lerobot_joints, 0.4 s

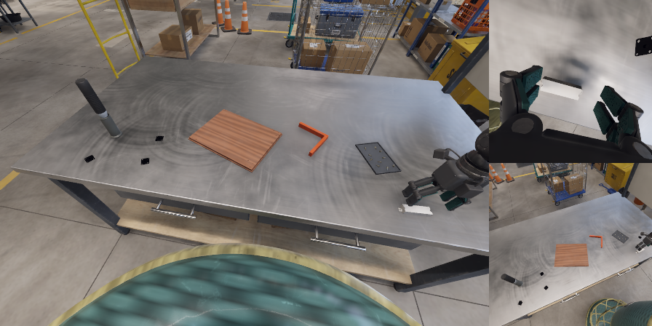R joints 160 26 -19 128 -35 -27 0, 513 -459 47, 0 0 -100, 6 -100 0, 96. Torso joints 481. Camera 125 14 565, 63 12 -77, 19 -98 0
{"j1.pos": 159.6, "j2.pos": 25.5, "j3.pos": -19.2, "j4.pos": 128.3, "j5.pos": -35.3, "j6.pos": -27.2, "j7.pos": 0.4, "grip.pos": 86, "t1.pos": 480.9}

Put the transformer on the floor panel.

{"j1.pos": 157.2, "j2.pos": 24.5, "j3.pos": -18.3, "j4.pos": 129.3, "j5.pos": -35.2, "j6.pos": -24.8, "j7.pos": 1.6, "grip.pos": 86, "t1.pos": 480.8}
